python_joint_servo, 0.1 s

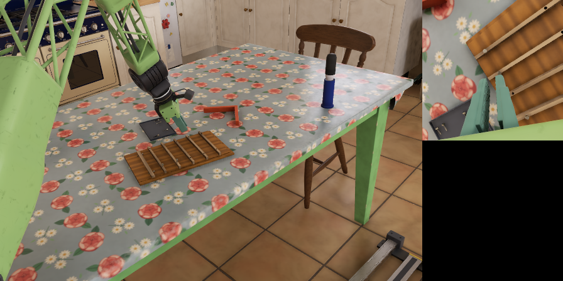R joints 5 49 100 -48 24 119, 937 -144 47, 21 -32 -92, -97 -20 -15, 12. Torso joints 609. Base. Camera -150 -360 633, 86 10 -50, 8 -99 -7
arm.servo_j([0.080, 0.864, 1.744, -0.845, 0.414, 2.080])
arm.gripper.move(0.012)
torso.move(0.609)
base.move(0.000, 0.000, 0.000)

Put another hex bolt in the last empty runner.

arm.servo_j([0.099, 0.865, 1.705, -0.526, 0.423, 1.759])
